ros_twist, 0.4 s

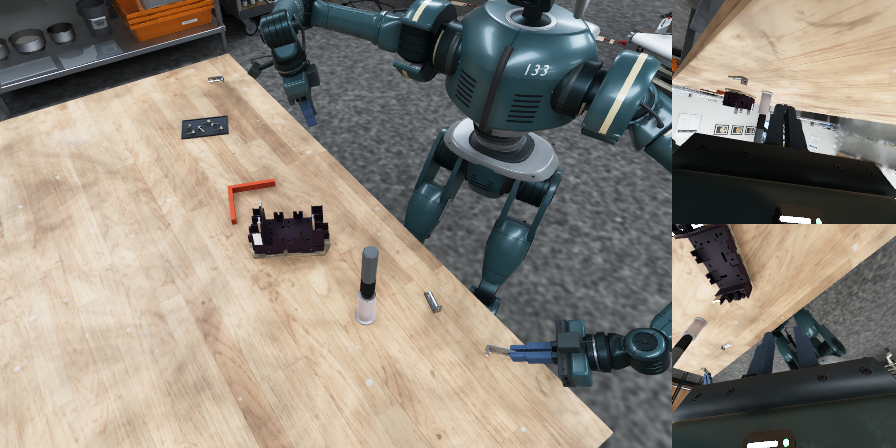R 326 -337 1048, -17 20 -97, -77 -64 0, 28. L 471 269 834, 31 -81 -50, 94 35 0, 4. Base. Camera 997 223 1654, -54 -39 -75, -59 81 0

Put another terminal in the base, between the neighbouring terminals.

right_twist: {linear: {x: 0.000, y: 0.000, z: 0.000}, angular: {x: 0.00, y: 0.00, z: 0.00}}
right_gripper: {position: 0.028}
left_twist: {linear: {x: 0.000, y: 0.000, z: 0.000}, angular: {x: 0.00, y: 0.00, z: 0.00}}
left_gripper: {position: 0.000}
cmd_vel: {linear: {x: -0.003, y: -0.008}, angular: {z: -0.001}}
